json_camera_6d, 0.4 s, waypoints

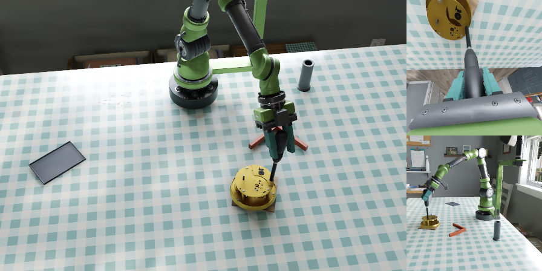R 204 39 1273, 23 94 27, 92 -30 25, 39. Camera 1974, 0 -65 -76
{"arm": {"position": [0.204, 0.039, 1.273], "rotation": [-0.315, -0.196, 0.929, 0.922, -0.295, 0.250], "gripper": 0.039}}

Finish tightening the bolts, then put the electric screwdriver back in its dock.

{"arm": {"position": [0.204, 0.040, 1.275], "rotation": [-0.315, -0.198, 0.928, 0.922, -0.295, 0.250], "gripper": 0.029}}
